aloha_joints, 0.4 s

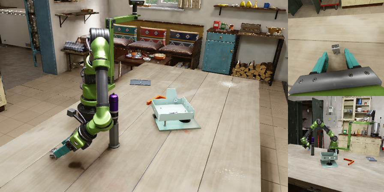R joints 44 41 -7 106 -66 79 -57, 111 -358 811, -73 -19 -65, -26 97 0, 53. Camera 668 -895 1361, -36 84 -41, 91 41 4
[0.770, 0.708, -0.118, 1.845, -1.147, 1.386, -1.002, 0.56]

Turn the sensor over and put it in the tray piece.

[0.775, 0.715, -0.120, 1.850, -1.148, 1.372, -0.992, 0.56]
